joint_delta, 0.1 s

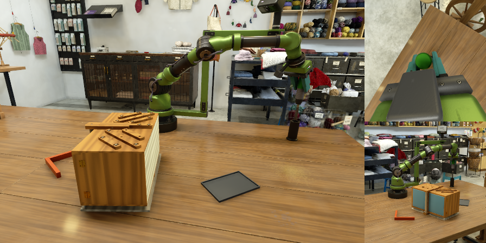R joints -58 53 54 50 -39 76 -63, 15 627 239, -40 41 -82, 73 68 -1, 35. Camera 1021 324 400, -93 -19 -33, -21 98 1

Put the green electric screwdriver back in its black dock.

R519513502552513438517490
